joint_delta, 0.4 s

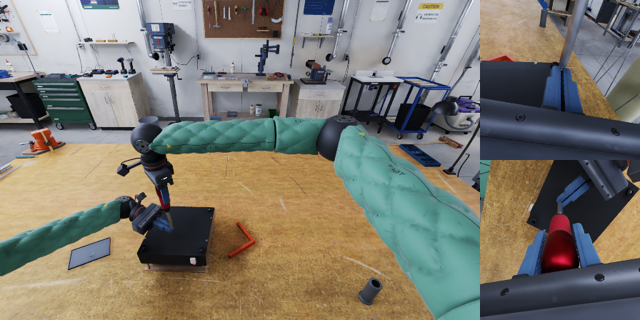R joints 90 4 -92 95 -91 88 -40, 657 258 1111, 0 0 -100, 76 65 0, 35. L joints 44 58 -66 93 -30 75 -103, 660 268 950, -34 -93 -17, -94 34 0, 2. Torso joints 799. Camera 155 8 1579, 84 0 -54, 1 -100 0

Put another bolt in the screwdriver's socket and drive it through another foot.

R500499499501495500610490 L500500500500501501500499
